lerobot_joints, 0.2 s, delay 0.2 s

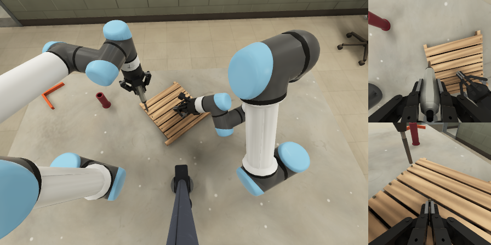R joints 23 30 143 215 58 148, 386 6 52, 30 71 -63, 92 -38 0, 2. L joints 18 -11 119 108 89 40, 390 168 223, 0 -1 -100, 38 -93 1, 27. Camera -97 -3 844, 45 -2 -89, -5 -100 0
{"right_j1.pos": 23.2, "right_j2.pos": 30.4, "right_j3.pos": 143.3, "right_j4.pos": 214.6, "right_j5.pos": 57.6, "right_j6.pos": 148.1, "right_grip.pos": 2, "left_j1.pos": 18.0, "left_j2.pos": -11.3, "left_j3.pos": 118.6, "left_j4.pos": 107.5, "left_j5.pos": 89.2, "left_j6.pos": 40.2, "left_grip.pos": 31}

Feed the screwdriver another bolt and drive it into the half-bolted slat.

{"right_j1.pos": 23.4, "right_j2.pos": 30.3, "right_j3.pos": 143.2, "right_j4.pos": 214.1, "right_j5.pos": 57.9, "right_j6.pos": 148.1, "right_grip.pos": 0, "left_j1.pos": 11.8, "left_j2.pos": -8.5, "left_j3.pos": 110.9, "left_j4.pos": 98.3, "left_j5.pos": 77.8, "left_j6.pos": 32.6, "left_grip.pos": 20}
